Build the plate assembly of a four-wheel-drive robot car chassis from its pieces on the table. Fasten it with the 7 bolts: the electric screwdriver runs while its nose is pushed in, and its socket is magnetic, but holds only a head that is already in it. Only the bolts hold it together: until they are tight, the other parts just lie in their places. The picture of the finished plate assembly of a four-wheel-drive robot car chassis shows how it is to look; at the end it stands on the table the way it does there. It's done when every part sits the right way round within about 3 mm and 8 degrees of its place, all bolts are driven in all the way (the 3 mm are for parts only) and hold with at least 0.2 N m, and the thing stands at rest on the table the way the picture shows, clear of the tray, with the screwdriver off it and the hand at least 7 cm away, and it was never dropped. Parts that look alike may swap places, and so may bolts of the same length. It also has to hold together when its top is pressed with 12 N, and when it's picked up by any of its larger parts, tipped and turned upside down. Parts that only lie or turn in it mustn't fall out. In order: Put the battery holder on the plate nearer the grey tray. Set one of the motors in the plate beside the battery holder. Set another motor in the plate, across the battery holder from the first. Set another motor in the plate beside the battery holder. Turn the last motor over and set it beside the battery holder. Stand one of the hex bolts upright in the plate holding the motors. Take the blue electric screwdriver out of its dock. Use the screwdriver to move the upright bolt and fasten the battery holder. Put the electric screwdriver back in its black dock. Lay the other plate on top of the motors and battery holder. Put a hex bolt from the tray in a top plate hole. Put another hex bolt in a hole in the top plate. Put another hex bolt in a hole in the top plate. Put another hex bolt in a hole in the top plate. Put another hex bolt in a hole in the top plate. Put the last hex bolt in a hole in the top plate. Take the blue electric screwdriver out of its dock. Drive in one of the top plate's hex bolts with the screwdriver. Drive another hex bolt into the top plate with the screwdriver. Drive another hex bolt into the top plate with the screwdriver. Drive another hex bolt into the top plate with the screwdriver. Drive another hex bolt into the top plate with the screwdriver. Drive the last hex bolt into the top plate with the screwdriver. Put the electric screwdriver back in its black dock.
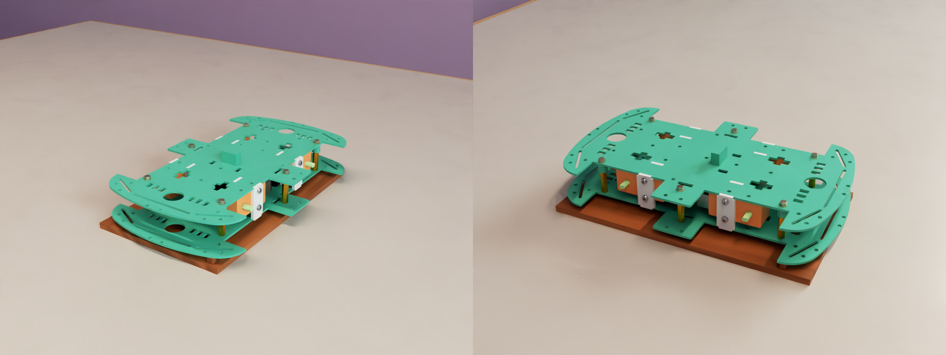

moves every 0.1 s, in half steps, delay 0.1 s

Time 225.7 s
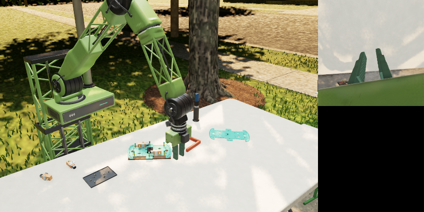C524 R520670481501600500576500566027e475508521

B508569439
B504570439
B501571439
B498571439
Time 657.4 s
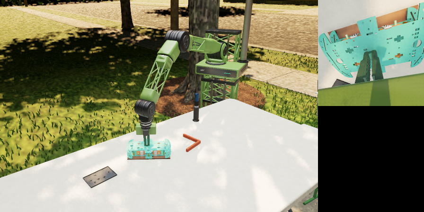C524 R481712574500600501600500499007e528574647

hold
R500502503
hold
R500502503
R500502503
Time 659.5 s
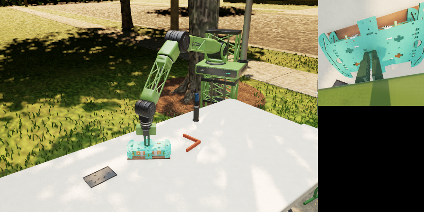C524 R481713574500600501600500499007e528574647

R500502500500500500503
hold
R498498499
hold
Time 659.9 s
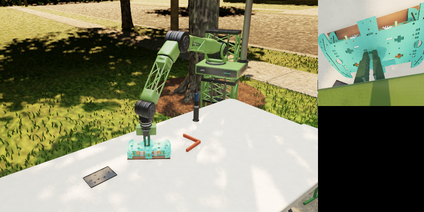C524 R481713574500600501600500499010e528574647

R497500500
hold
R502500501
R504500501
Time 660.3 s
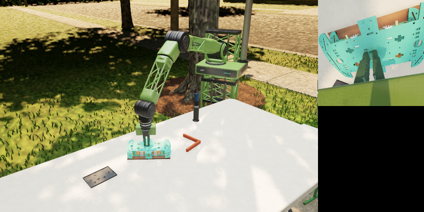C524 R480713574500600501600500499010e528574647

hold
R503500500
hold
R502500501
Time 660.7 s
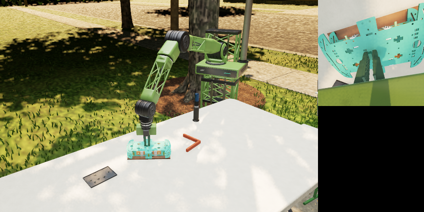C524 R481713574500600501600500499010e528574647

R499500502
R497500500
hold
R498500499
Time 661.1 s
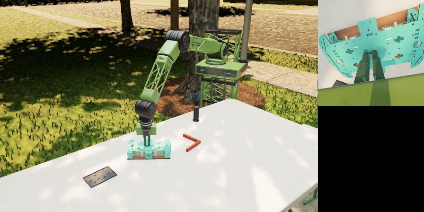C524 R481713574500600501600500499010e528574647

R497498497
hold
R503500500
hold
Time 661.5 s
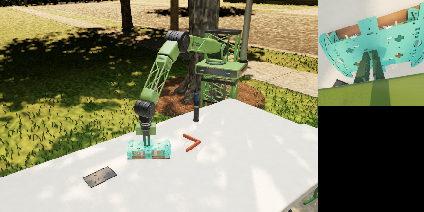C524 R481713574500600501600500499010e528574647

R503500500
hold
hold
hold
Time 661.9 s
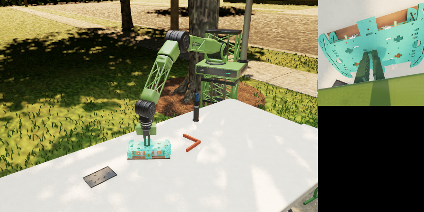C524 R481713574500600501600500499010e528574647

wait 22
R497500500
hold
R497502500
hold
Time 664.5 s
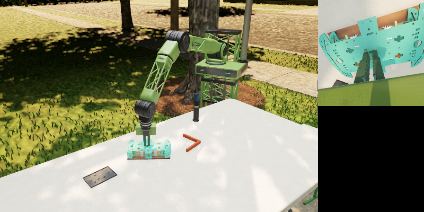C524 R481713574500600501600500499010e528574647

hold
R503500500
hold
R503500500
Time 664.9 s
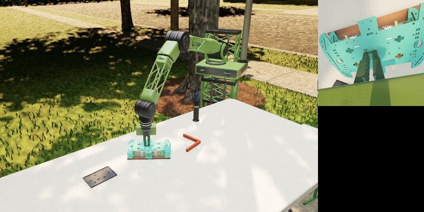C524 R481713574500600501600500499010e528574647

R503500500
hold
R498500499
hold
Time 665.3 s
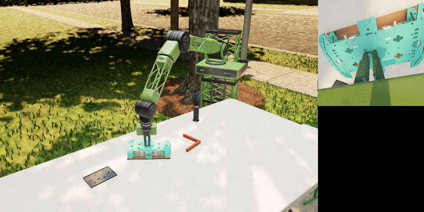C524 R481713574500600501600500499010e528574647

R497500500
hold
R496500502
R499500502
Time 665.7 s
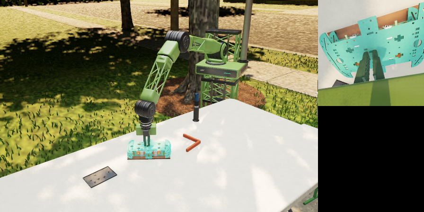C524 R481713574500600501600500499010e528575647

R502500501
R504500501
R503500500
hold
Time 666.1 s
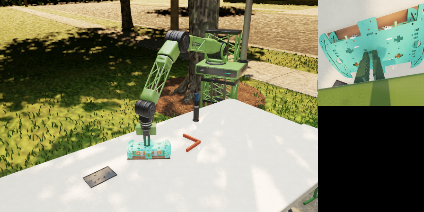C524 R481713574500600501600500499010e528574647

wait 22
R500500500500500500503
R500500500497500500500
R498500499497502500487
R498500499497502500500
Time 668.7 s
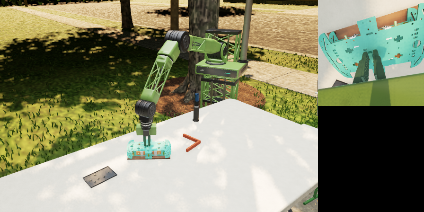C524 R481713574500600500600500499013e528574647

hold
hold
hold
hold
hold
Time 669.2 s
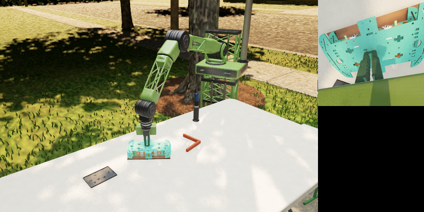C524 R481713574500600500600500498007e528574647

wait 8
R500498500
R500496500
R498492499
R498492499
R500494500
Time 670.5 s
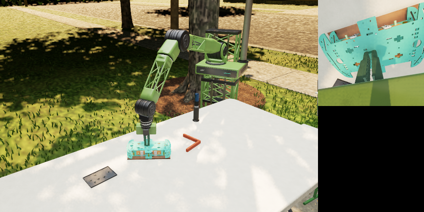C524 R481712574500600499600500498007e528573647

hold
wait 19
R500502500
R500502503503500500500
R500504503
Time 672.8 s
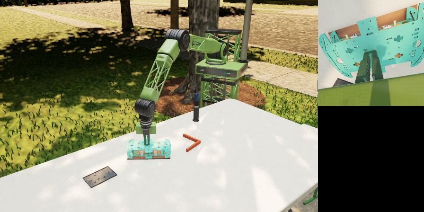C524 R481712574500600500600500498007e528573647

R500504503503498500500
R500504503
R500504500
R501504498
